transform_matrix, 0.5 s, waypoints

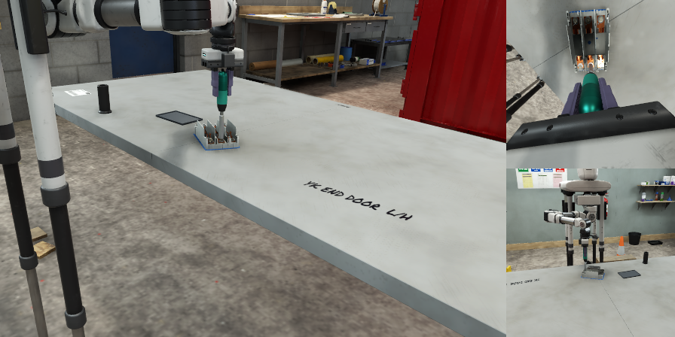R 627 -122 928, 0 0 -100, 97 -26 0, 30. Base. Camera -193 -1081 1210, 65 65 -38, 72 -69 4
matrix: 0.256 0.967 -0.004 0.627 0.967 -0.256 0.003 -0.122 0.001 -0.004 -1.000 0.928; gripper: 0.030
base: 0.000 0.000 0.000

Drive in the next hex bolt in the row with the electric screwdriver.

matrix: 0.256 0.967 0.001 0.627 0.967 -0.256 0.008 -0.121 0.008 -0.001 -1.000 0.929; gripper: 0.001
